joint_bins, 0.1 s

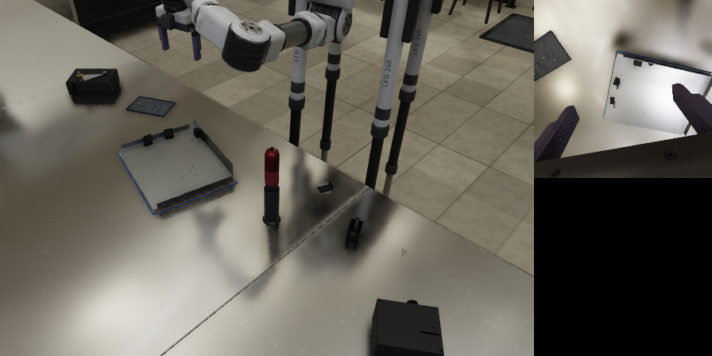R joints -2 97 73 117 76 102 62, 465 -351 297, 0 0 -100, 0 100 0, 110. Torso joints 665. Base. Camera 1361 536 856, -64 -42 -64, -55 84 0

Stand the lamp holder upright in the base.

124 132 130 131 126 123 124 255 128 128 128 128
